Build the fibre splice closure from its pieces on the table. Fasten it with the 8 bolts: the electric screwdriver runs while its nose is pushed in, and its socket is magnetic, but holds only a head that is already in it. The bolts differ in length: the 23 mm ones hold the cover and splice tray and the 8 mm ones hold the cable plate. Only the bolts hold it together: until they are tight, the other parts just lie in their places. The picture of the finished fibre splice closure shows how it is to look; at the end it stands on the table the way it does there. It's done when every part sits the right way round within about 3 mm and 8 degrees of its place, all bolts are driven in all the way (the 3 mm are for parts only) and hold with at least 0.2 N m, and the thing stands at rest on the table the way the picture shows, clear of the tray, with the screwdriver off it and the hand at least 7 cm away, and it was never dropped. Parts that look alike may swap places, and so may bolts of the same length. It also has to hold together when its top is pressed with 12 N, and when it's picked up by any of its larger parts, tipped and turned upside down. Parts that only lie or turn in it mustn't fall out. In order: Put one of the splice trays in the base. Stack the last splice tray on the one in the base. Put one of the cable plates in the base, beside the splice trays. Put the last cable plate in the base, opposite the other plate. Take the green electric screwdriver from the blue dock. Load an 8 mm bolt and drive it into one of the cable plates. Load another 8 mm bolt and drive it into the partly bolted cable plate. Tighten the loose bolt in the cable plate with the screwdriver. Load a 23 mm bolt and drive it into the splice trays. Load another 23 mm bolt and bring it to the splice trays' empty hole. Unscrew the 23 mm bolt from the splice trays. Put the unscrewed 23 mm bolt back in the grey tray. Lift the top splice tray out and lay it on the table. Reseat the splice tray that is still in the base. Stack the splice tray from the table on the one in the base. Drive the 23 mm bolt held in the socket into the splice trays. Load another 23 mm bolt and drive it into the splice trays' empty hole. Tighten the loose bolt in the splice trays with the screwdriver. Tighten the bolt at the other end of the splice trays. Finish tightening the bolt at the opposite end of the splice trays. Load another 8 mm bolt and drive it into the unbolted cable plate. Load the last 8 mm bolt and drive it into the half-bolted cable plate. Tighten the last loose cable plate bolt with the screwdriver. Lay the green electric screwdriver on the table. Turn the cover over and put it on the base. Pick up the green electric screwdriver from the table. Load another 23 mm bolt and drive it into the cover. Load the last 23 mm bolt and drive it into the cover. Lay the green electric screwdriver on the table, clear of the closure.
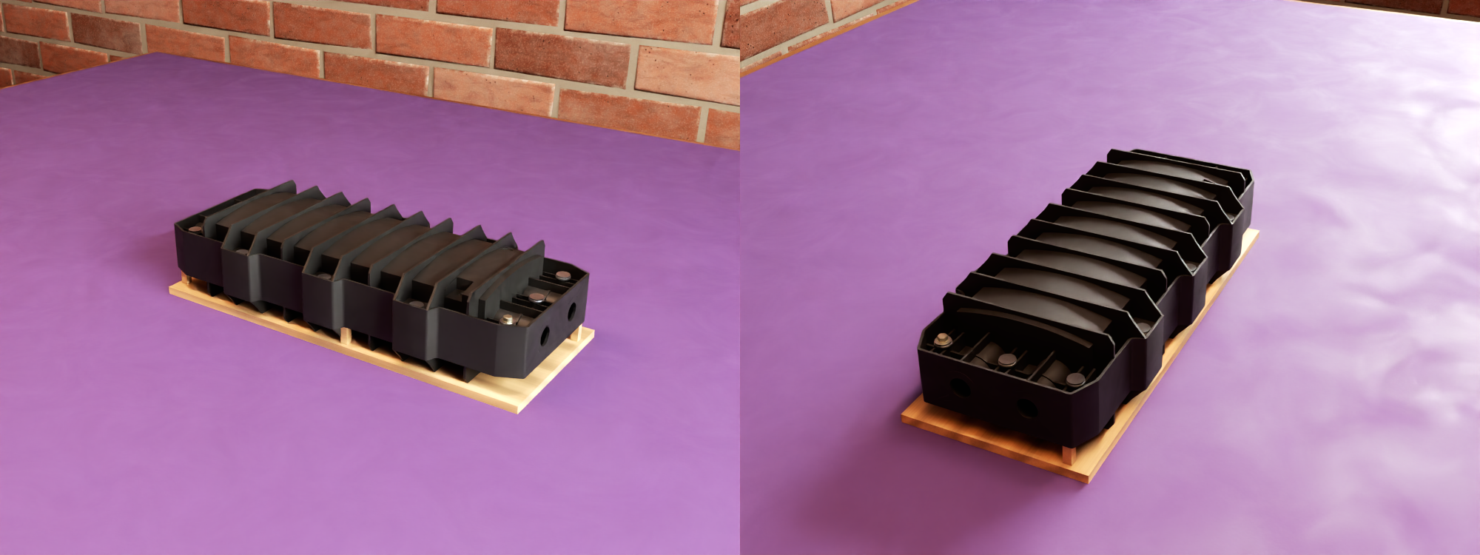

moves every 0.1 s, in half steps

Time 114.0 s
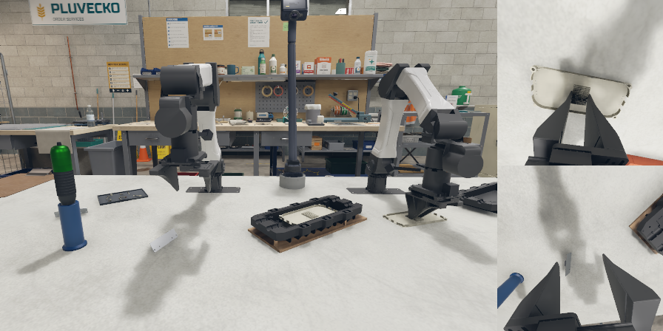C513 R468547405502600501600498500075 L617573425502600505595496530027

L500452506502496496500
L498434506502492494500
L488416496498484492500
L472410483494476490500
L447418471494468488500
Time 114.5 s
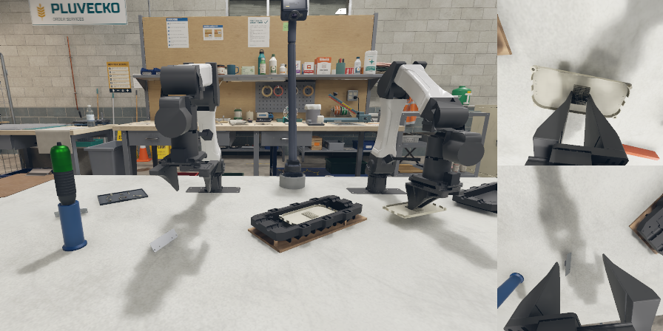C513 R468547405502600501600498500075 L615564424504600506594495535027

L425432459496462486500
L403440450494460486500
L389452446494460488500
L379468454496464492500
L373480464500468494500
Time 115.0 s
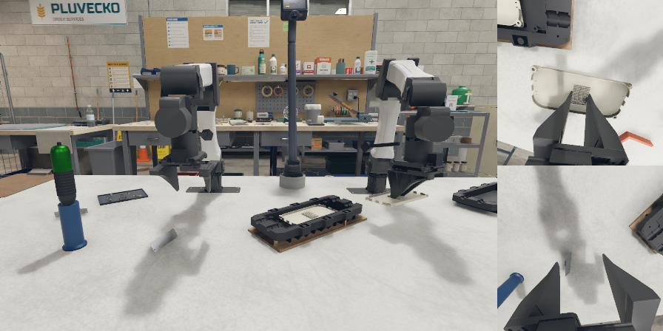C513 R468547405502600501600498500075 L595553413506600498587495549027

L364488476504472500500
L358498483508476502500
L358506493510480502500
L356514503512482502500
L354520513514482502500
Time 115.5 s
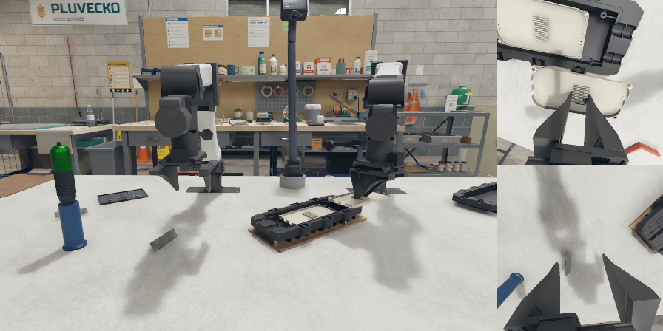C513 R468547405502600501600498500075 L570553409505600499584496554027

L354526521
L361532527
L373536528510488502500
L392540520506492504500
L416542512502494506500
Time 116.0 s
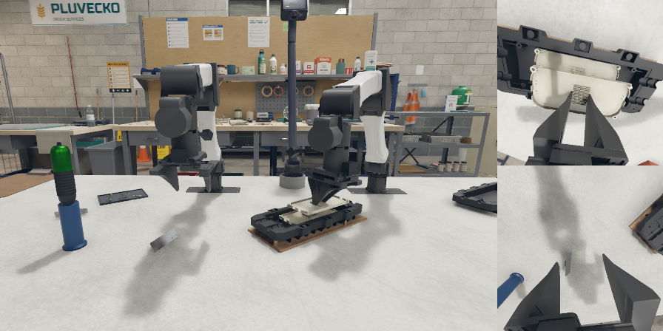C513 R468547405502600501600498500075 L546558413504600501583496556027

L450544513504496502500
L476542514506498498500
L490536510
L496532508508498498500
L496530508
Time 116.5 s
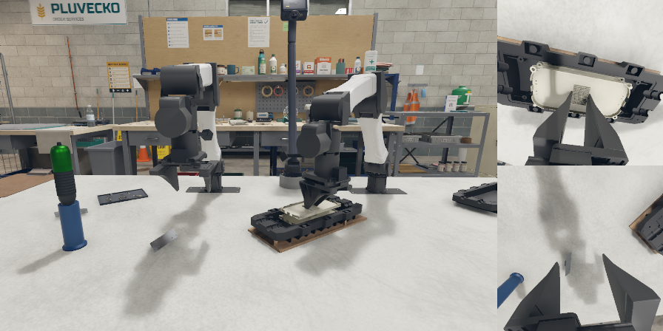C513 R468547405502600501600498500075 L543561415505600502583495556027

hold
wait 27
L494518504504498502500
L494498496498500506500
L494482492494502512500
L492482490492502512500
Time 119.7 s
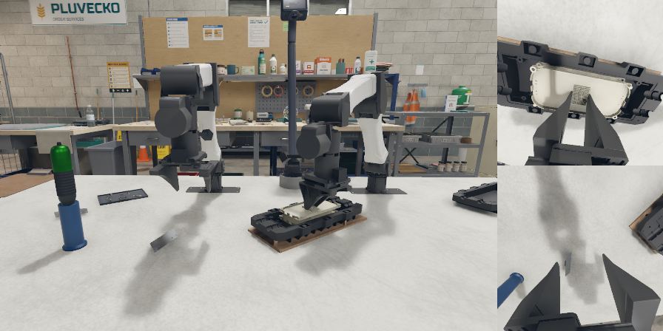C513 R468547405502600501600498500075 L543561414504600502583495556027

L490486492
L486486496492502512500
L486488498
L488488502494502510500
L490486502
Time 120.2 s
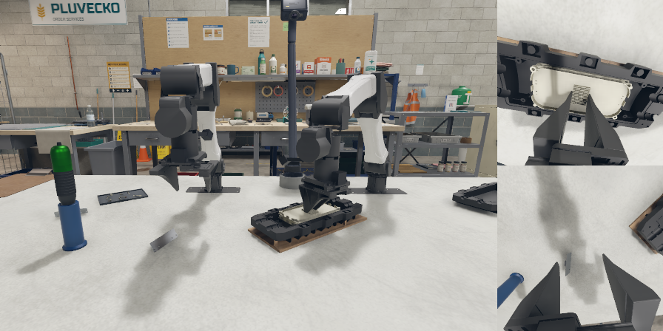C513 R468547405502600501600498500075 L543563414507600502584493554027

L490482502
hold
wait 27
L494478502498500506500
L500484510504500504500
L502490514508500500500
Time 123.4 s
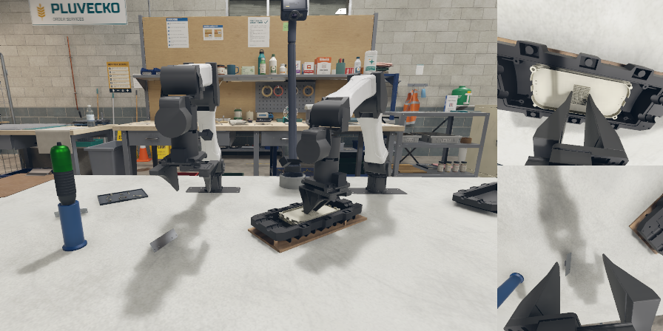C513 R468547405502600501600498500075 L543564414503600501583497556027

L502492506504500500500
L498492498500500500500
L496492494498500502500
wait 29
L494494492496500502500
L490494486494500504500
hold
L494492490496500502500
L496492492498500502500
L496492494
hold
hold
hold
hold
hold
hold
hold
hold
hold
hold
hold
hold
hold
hold
hold
hold
hold
hold
hold
L496492494
hold
hold
hold
hold
hold
hold
hold
hold
L494492492
L490492486494500504500
L488492484
L492492490
L496492494498500502500
hold
L498492496
hold
hold
hold
hold
hold
hold
hold
hold
hold
hold
hold
hold
hold
hold
hold
hold
hold
hold
hold
hold
hold
hold
hold
hold
hold
hold
hold
hold
L498502496500500500500
L502514500502500496500
L502522500504500494500
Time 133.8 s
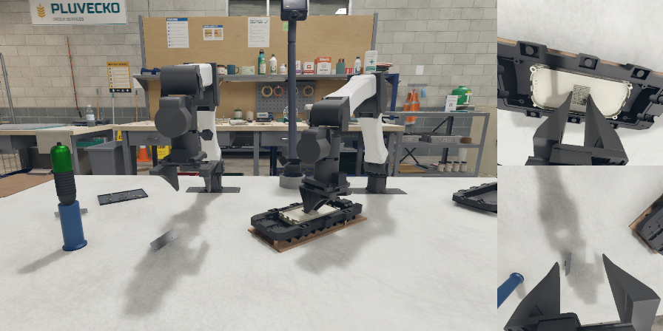C513 R468547405502600501600498500075 L543564414503600501583497556027

L504526500506500494500
L504528500
L504526500
hold
hold
hold
L504522500
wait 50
L502510498502500498500
L500498496500500500509
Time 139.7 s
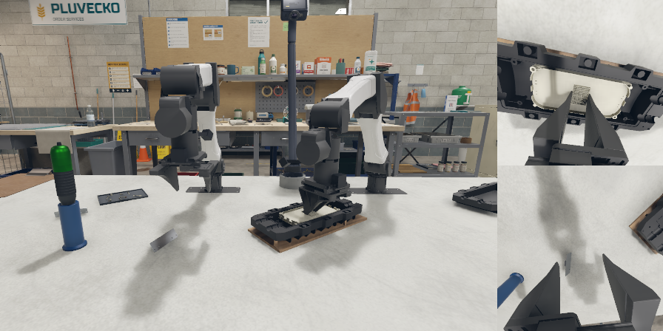C513 R468547405502600501600498500075 L543565415504600502583495556029

L498496496498500500500
L494494492
L492482490494500504500
L492466486490500508500
L490460486
L490456486488500510500
hold
L490458488
hold
